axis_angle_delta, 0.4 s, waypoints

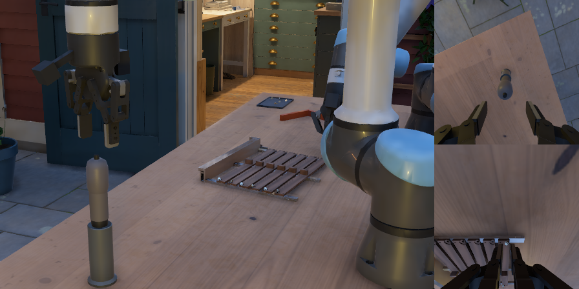R 292 -107 54, 5 39 -92, -99 14 0, 12. L 511 643 255, 0 0 -100, 92 -39 0, 63. Camera 13 1418 513, 35 -89 -29, -93 -37 1

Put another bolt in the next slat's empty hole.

right position: 3.3 -6.2 2.6; rotation: -0.94 0.13 -0.32 5.9
left position: 0.0 0.0 0.0
